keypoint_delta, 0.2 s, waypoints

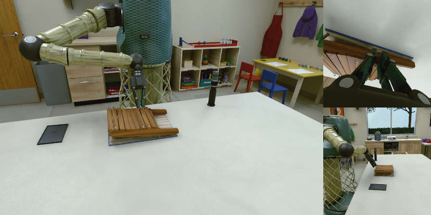R -104 449 931, 13 87 -48, 96 2 28, 13. Base. Camera 517, 1 45 89, 100 -2 0

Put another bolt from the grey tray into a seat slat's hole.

R500489500495499498504500501 B500500500
